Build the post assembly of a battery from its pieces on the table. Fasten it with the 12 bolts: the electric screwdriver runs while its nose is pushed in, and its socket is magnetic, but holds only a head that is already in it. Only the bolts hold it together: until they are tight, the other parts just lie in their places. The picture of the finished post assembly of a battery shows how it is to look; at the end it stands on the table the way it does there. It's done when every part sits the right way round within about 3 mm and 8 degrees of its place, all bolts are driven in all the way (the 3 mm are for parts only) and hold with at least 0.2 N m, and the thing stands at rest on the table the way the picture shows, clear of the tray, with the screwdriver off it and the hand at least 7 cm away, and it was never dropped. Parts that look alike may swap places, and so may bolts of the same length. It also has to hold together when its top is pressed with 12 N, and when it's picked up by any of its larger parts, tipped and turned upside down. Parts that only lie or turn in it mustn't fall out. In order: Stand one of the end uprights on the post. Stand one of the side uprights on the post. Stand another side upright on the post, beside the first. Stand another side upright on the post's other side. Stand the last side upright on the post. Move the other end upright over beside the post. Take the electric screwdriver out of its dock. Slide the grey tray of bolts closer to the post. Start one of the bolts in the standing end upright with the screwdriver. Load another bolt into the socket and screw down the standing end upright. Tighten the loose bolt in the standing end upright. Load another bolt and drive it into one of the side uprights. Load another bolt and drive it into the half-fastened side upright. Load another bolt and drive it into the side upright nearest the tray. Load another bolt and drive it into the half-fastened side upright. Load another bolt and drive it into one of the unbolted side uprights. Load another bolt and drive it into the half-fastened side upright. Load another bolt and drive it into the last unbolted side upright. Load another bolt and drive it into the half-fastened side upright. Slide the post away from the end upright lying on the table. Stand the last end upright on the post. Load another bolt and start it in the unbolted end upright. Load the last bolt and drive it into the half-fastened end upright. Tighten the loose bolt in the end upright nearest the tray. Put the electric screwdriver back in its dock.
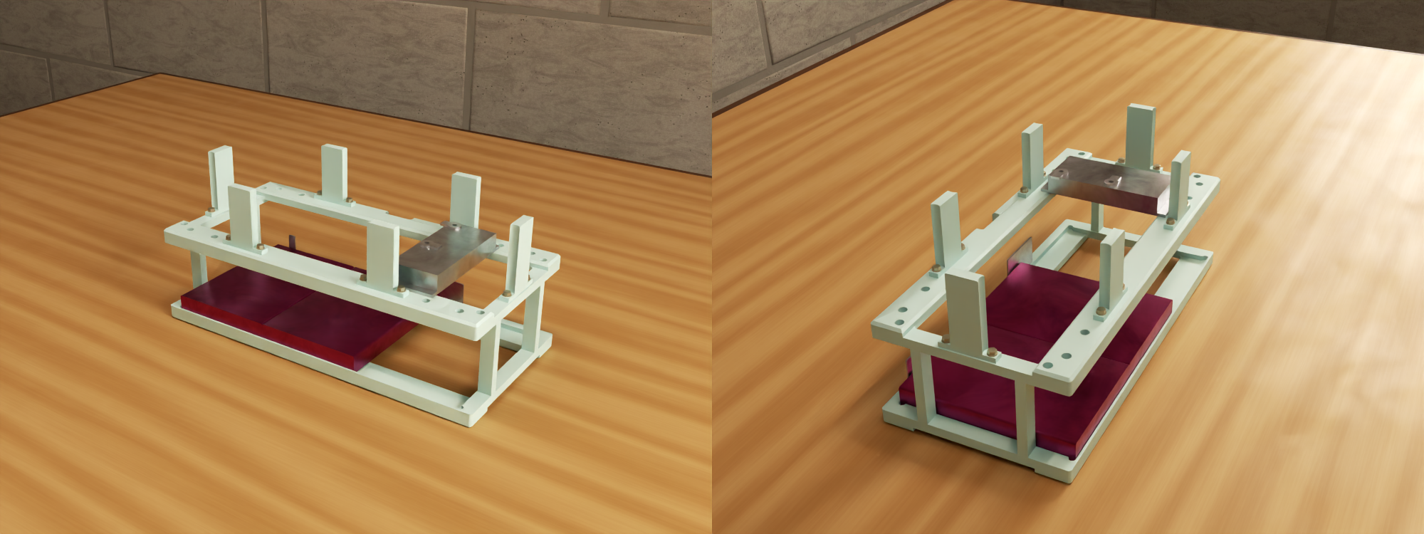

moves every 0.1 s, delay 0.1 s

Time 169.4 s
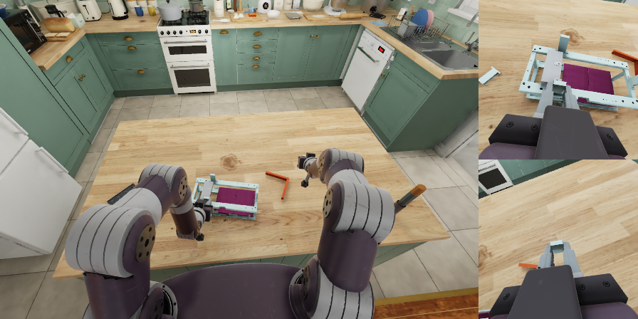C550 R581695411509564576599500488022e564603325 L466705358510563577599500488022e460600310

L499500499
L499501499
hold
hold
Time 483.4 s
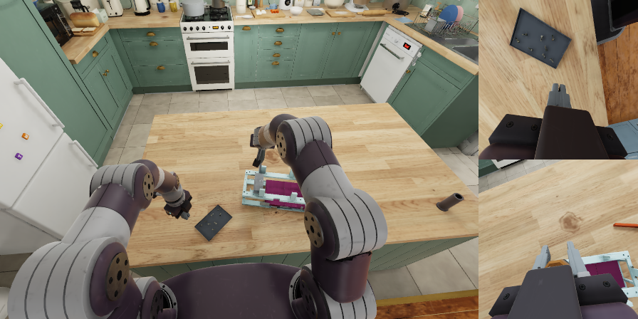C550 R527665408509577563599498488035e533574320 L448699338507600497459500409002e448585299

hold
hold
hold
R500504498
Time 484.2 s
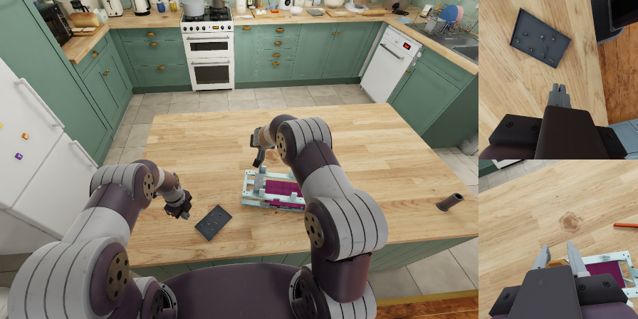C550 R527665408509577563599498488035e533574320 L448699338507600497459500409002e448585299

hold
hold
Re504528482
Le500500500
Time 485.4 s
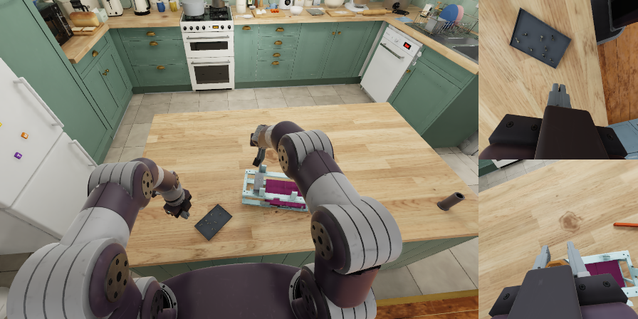C550 R527663408509577563599498488035e534579316 L448697338507600497459500409002e448584300

hold
hold
hold
hold
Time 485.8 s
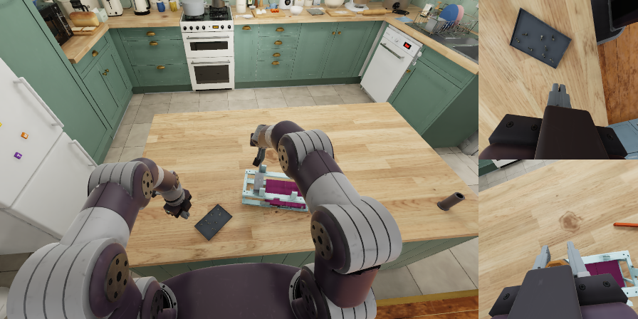C550 R527663408509577563599498488035e534579316 L448697338507600497459500409002e448584299

hold
hold
hold
hold
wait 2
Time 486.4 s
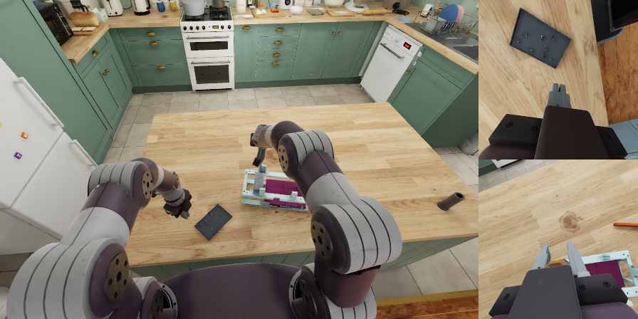C550 R527663408509577563599498488035e534579316 L448697338507600497459500409002e448584299

hold
hold
hold
hold
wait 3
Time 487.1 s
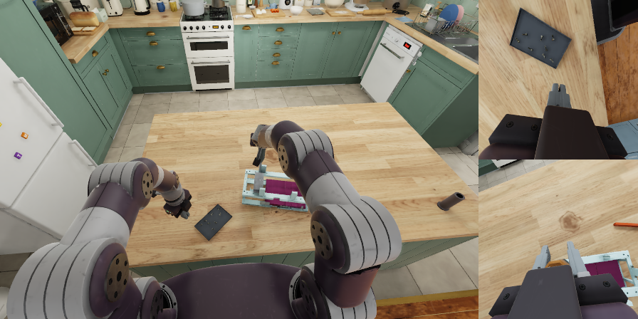C550 R527663408509577563599498488035e534579316 L448697338507600497459500409002e448584299

hold
hold
hold
hold
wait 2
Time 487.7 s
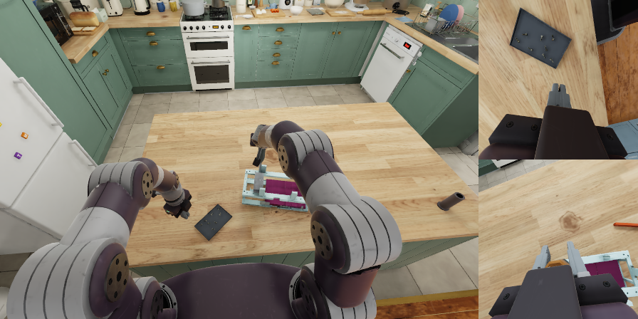C550 R527663408509577563599498488035e534579316 L448697338507600497459500409002e448584299

hold
hold
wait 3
R500499499 L502500500500496500500
R499493499 L504501500499491499500
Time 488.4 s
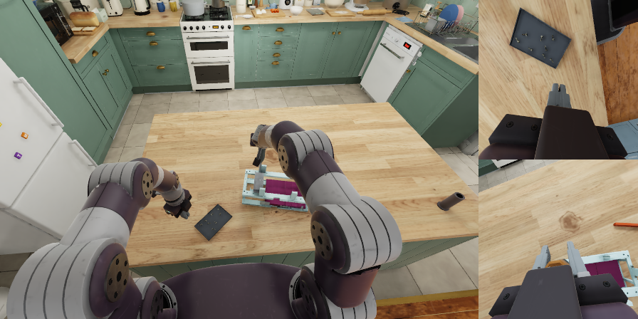C550 R527663408509577563599498488035e534578316 L448697338507600497460500408002e448584300

R495483499 L508503500497481497500
R489469500 L512505501496470496500
R486463492501498503500 L514506502495463495500
R488464483501494507500 L516507503494460495500
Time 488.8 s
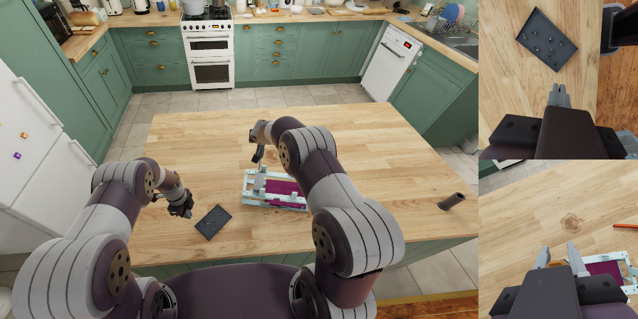C550 R524657407509577563599499487035e534574313 L451699338511599495487496401002e448585300

R492467478501492509500 L517508502493459495500
R495471476501492509500 L517508502492458495500
R497478479501493508500 L514507502493466495500
R499488484501496506500e504469501 L509504502495478496500
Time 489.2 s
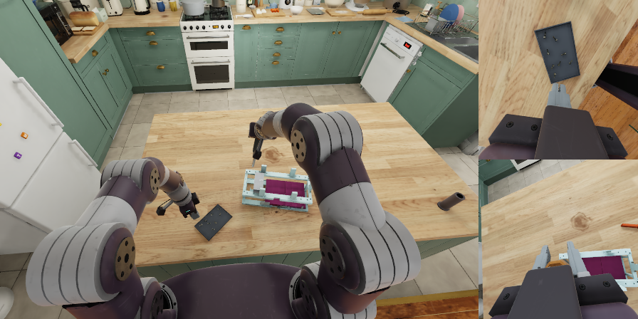C550 R520643399493576564599511497035e537559306 L458703340521598494546485412002e449588305

R500494488501498504500 L506503501496484497500e500505502
R500495487501497503500 L506502501497485498500
R499498483500497503500e503491497 L506503499497486498500
R498498481499497504500 L507503499496484498500
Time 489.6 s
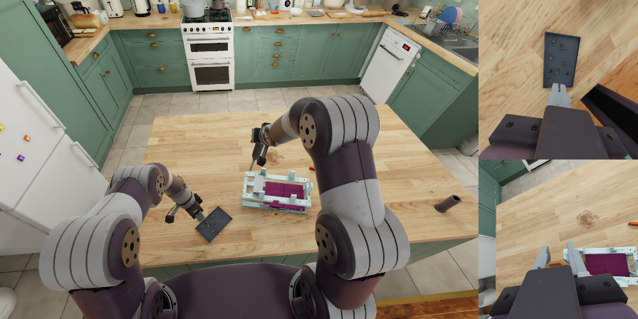C550 R521645394485574565598518503035e539553306 L462710341527596494568476431002e449596306

R498496472499496507500e506493486 L511503501492475497500
R497498462500495509500 L515506502489465495500
R497501458500495510500 L517508503487461494500
R497504460500495510500 L516507503486460494500
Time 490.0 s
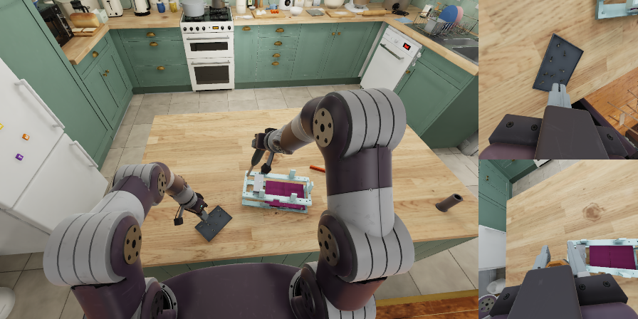C550 R520642382474573564596527508035e541547300 L466710341534594494587467464002e449596308

R497519469498496510500 L516508503484460494500
R498532479497498510500e505514525 L516508504484461493500
R499540483496499509500 L517508505483461493500
R500542483496500509500 L517507504482461493500
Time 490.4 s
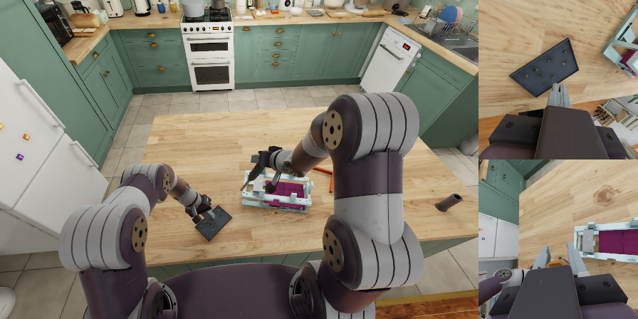C550 R519653369459568561589543512035e545552306 L474714344546589496584458535002e449603314

R500542482497501508500e505532538 L517507503481462493500
R499541482498502507500 L516507503481463492500
R498540485499503506500e501539535 L516507503480464492500
R496536488499502504500 L516507503479464492500
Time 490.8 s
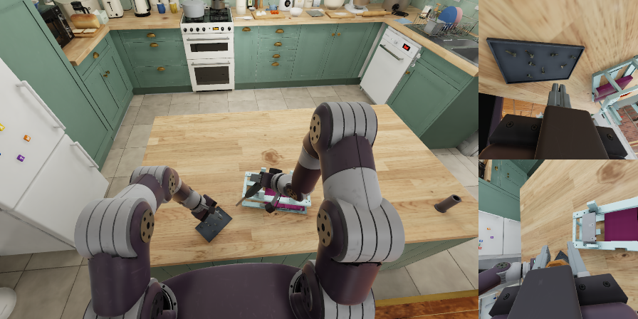C550 R518670363453566559585553509035e546564317 L481719345555584499551467579002e450608316

R494524492 L515506504480466492500
R494513495 L514506503482471492500
R497505496500500500500 L509503502487479494500
R499500498 L505501501492487496500
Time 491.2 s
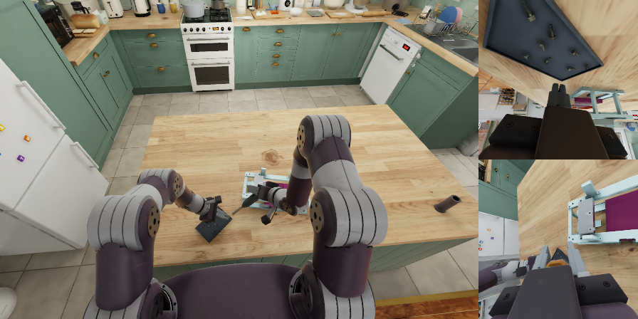C550 R516683360452564559583555507035e544577325 L488723347564577504503493600002e451614318

R500499499500500501500 L503500500497494498500
hold
L500500499
hold
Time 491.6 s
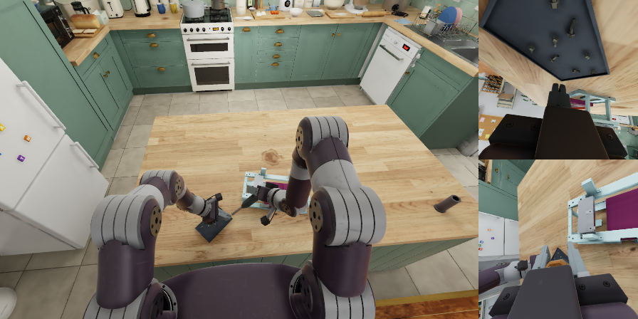C550 R516683360451564559582556507035e544578326 L489723348566575506491500600002e451616319

hold
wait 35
R499498498
R498500497
R497502497
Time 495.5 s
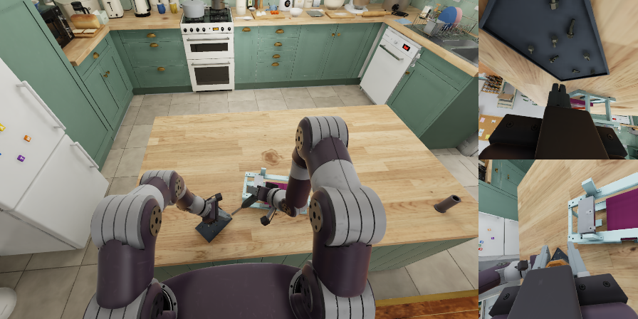C550 R516683360451564560583556507035e544578325 L489723348566575506491500600002e451616319

R496503497
R496503498 L500498499
R497502498
R498501498
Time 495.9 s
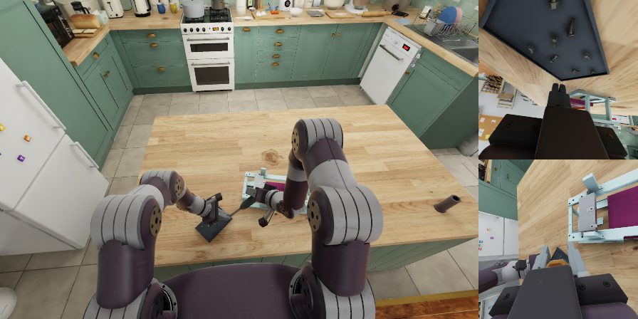C550 R514685359451564560583556507035e543579326 L489723348566575506491500600002e451616319

R499500498
R499500498
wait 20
R500499498
hold
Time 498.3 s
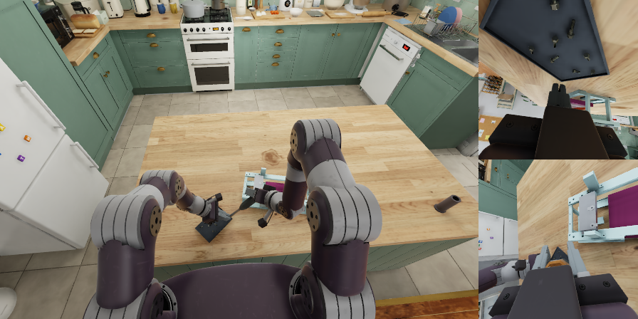C550 R514686359451564560583556507035e542580326 L489723348565575506491500600002e451616319

R500499498
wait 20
R499500498
R498502498
R497503498
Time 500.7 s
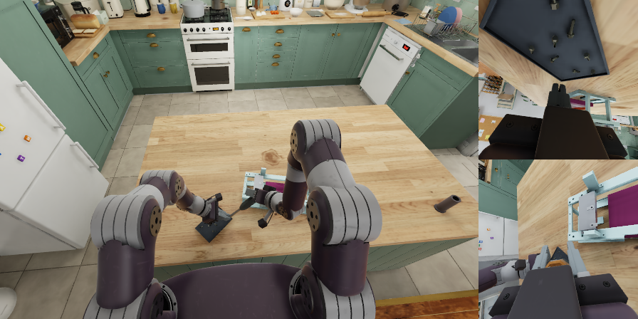C550 R514686359451564560583556507035e542580327 L489723348565575506491500600002e451616319

R497502499
R497502499
hold
hold
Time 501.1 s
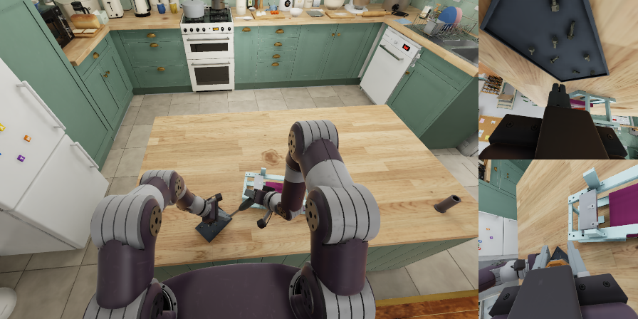C550 R513687359451564560583556507035e541581327 L489724348565576506491500600001e451616319

R500499498
R501498498
R501497499
R501497499
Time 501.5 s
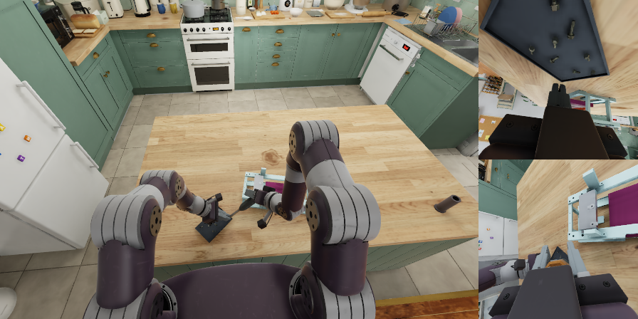C550 R513687358451564560582556507035e542581327 L489723348565575506492500600002e451616319

L500498500500499500500
hold
R500498499499500500500
hold
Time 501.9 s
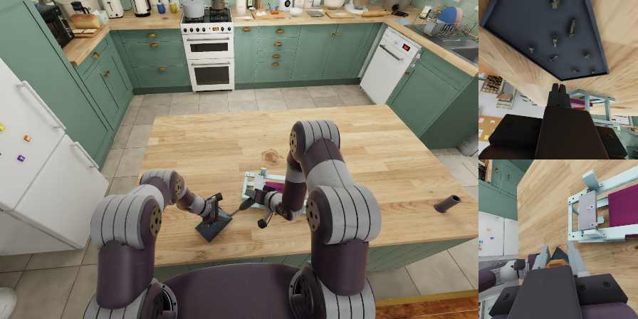C550 R514686359451564560582556507035e542581327 L489723348565575506491500600002e451615319

hold
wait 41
L500500499500500500514
L500500499500500500506
hold
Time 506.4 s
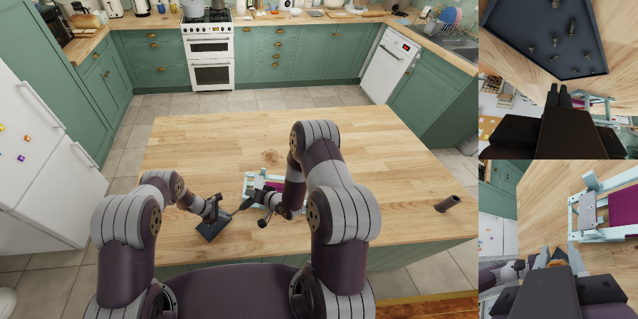C550 R513686359452564560583556507035e542581327 L489723348565575506491500600015e451615319

hold
hold
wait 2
R503494498
R506489499
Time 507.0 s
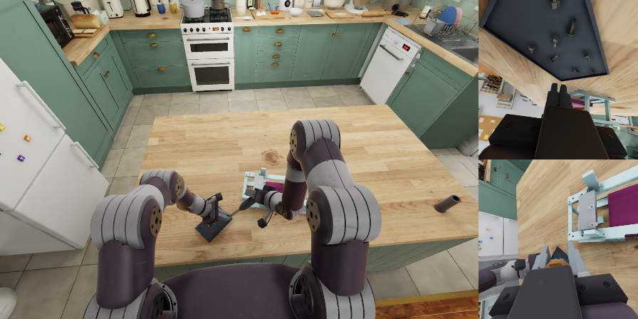C550 R514686359452564560583556507035e542580326 L489723348565575506491500600006e451616319

R511484499500502498500
R515480499501504494500
R515480499502506492500 L499499499502503501500
R513482500502508491500 L498500499504507504500
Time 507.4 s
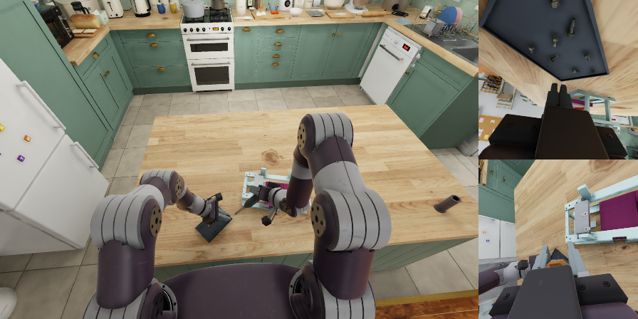C550 R519679359458566562586551504035e544574323 L489723348565575506491500600006e451616319

R511484500502508491500 L497501500508514508500
R512484500502508491500 L496501501511522511500
R513483500502508491500 L496501502513526513500
R513482499502509491500 L495502502515529515500
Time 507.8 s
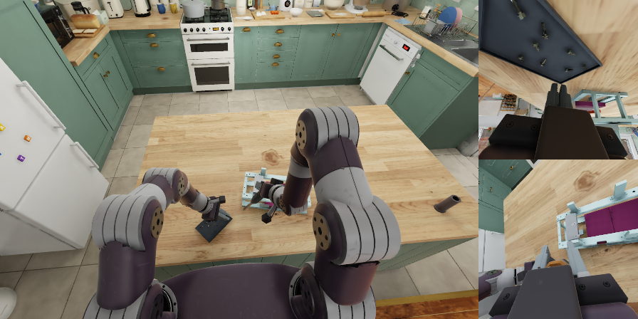C550 R525673359475569568592538495035e540565316 L488724348556583501517487598006e454614319

R514481499502510491500 L495502503516530515500
R515479499502510491500 L494501503516530515500
R517476498501511492500 L494501503515530515500
R520473498501512492500 L494501504515531515500
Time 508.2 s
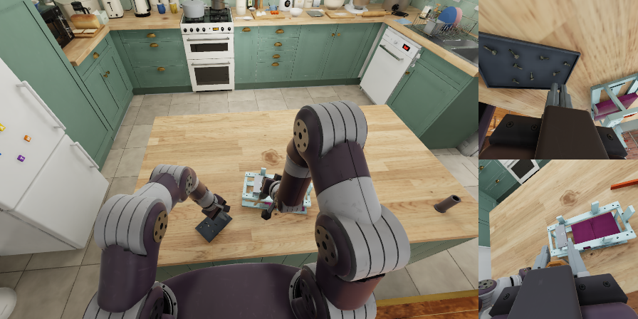C550 R531665359494569572595525483035e537558309 L485725350536593501562475575006e459610319

R524468498502515492500 L494502504515532515500
R527463499502518493500 L494501505515532515500
R529467507500519496500 L494500505515532514500
R529475517499520498500 L495500505514533514500
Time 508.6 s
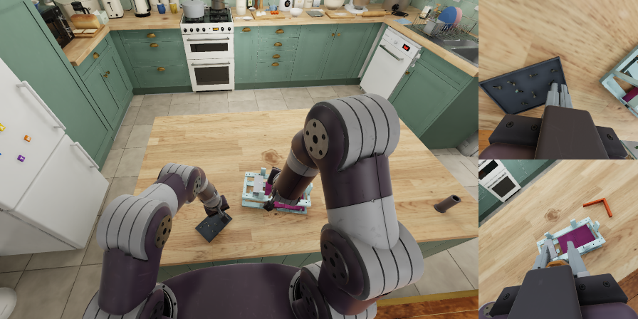C550 R542651359518568571591515462035e537548297 L483726353518598510593480531006e465608317

R525485530498518500500 L496501506514532513500
R521494539496515502500 L496501506513529511500
R516500543495510502500 L496500504509522508500
R510502543495504502500 L497499501506514505500
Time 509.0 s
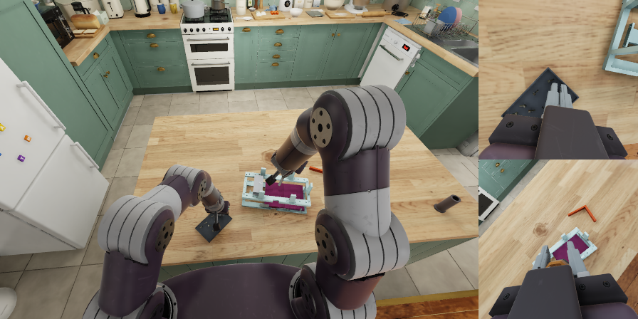C550 R553647373534572561579513440035e539546300 L481727355508597523599496484006e469607315

R497505542495496501500 L499499500503507502500
R484508542495488500500 L499499499501502501500
R476509544495483498500
R474510544496480496500
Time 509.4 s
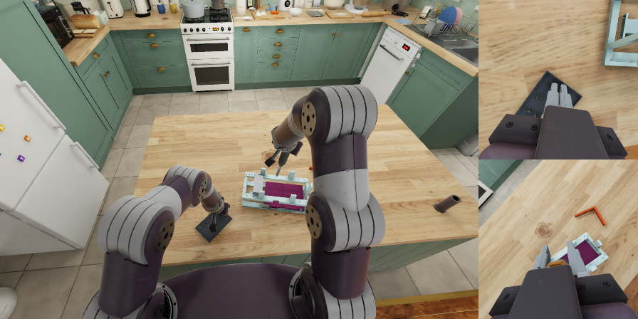C550 R550651392529577557584508447035e540553312 L480727356507596526597500474006e469607315

R474516534498482496500
R476522521499488497500
R482519510500493499500
R489513502
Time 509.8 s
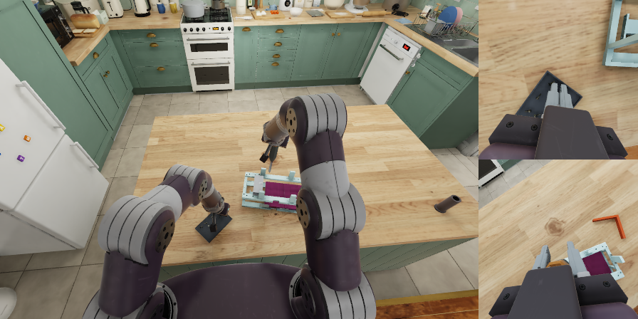C550 R540660405521578559594501466035e536563322 L480727355507596526597500475006e470607315

R495507498
R498502498500500500500
L500499499
hold
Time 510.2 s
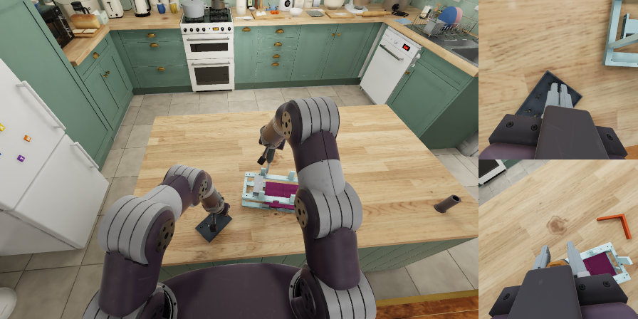C550 R538663406520578559594501467035e535566325 L480727356507596526597500475006e470607315

hold
hold
hold
hold
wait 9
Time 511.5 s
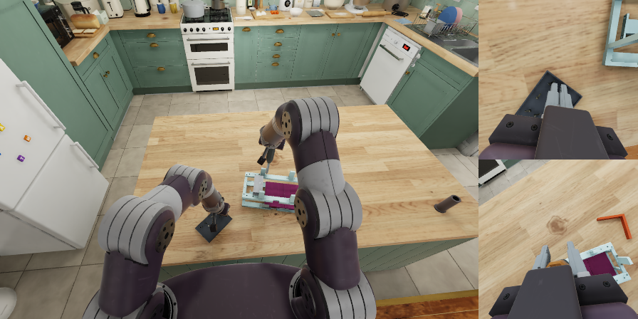C550 R538663406520578559594501467035e535566325 L480727356507596526597500475006e470607315

hold
hold
hold
hold
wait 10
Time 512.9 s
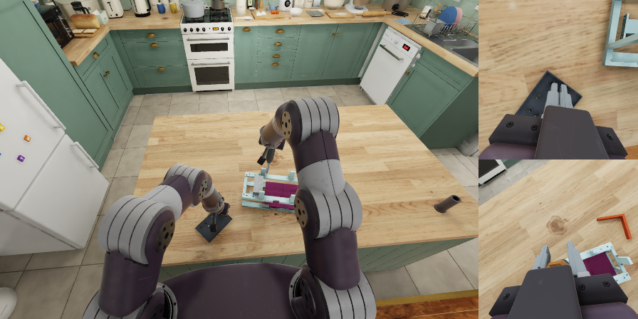C550 R538663406520578559594501467035e535566325 L480727356507596526597500475006e470607315

hold
hold
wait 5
L500500499
L500501499
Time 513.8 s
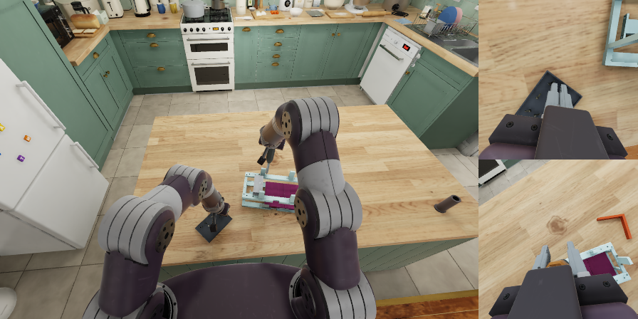C550 R538663406520578559594501467035e535566325 L480727356507596526597500475006e470607315

L499502499
L499502499
L499502499
L500502500
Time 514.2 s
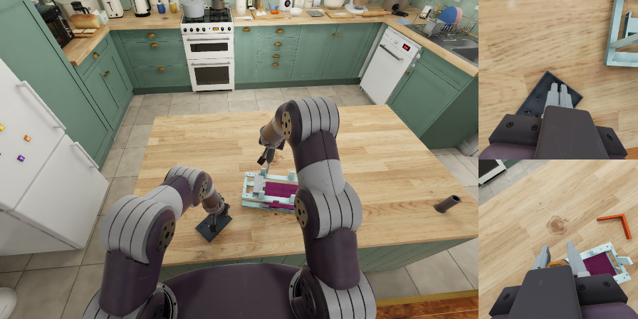C550 R538663406520578559594501467035e535566325 L480728355507596526597500475006e470608315

L500502499
L500501499
L499501499
hold
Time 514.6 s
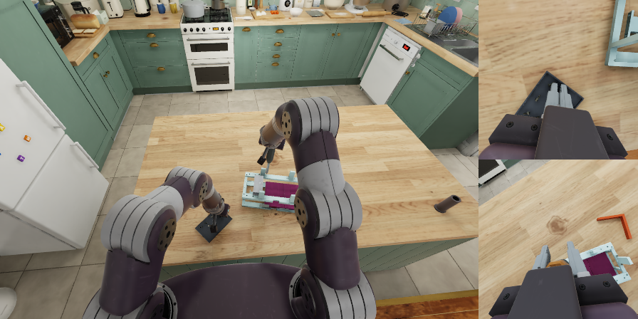C550 R538663406520578559594501467035e535566325 L480729356507596526597500475006e470609315

L500500499
L500500499
L500501499
hold
L500499499
